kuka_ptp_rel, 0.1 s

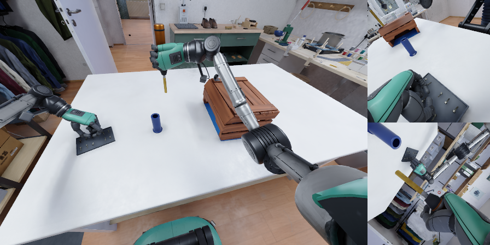R joints 60 18 -21 84 86 -64 -134, 675 -32 1056, 85 51 -15, -53 83 -16, 0, tips 35 63 103, 20 37 68, 5 35 68, -9 32 64, -22 30 62. L joints 80 36 -74 41 114 -92 -88, 561 277 782, -22 1 -97, 6 100 0, 0, tips 17 -35 106, 18 -58 108, 7 -43 74, -10 -40 66, -21 -39 59. Torso joints 198. Base. Head -14 37. Camera 163 -21 1243, 65 -19 -74, -23 -97 4

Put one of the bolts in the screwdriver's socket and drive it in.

R: SET_middle({middle_x -0.3, middle_y 0.0, middle_z 1.0})
L: PTP_REL {A1 -0.52, A2 1.02, A3 0.08, A4 1.73, A5 0.06, A6 0.55, A7 0.45}
L: GRIP(0.7)
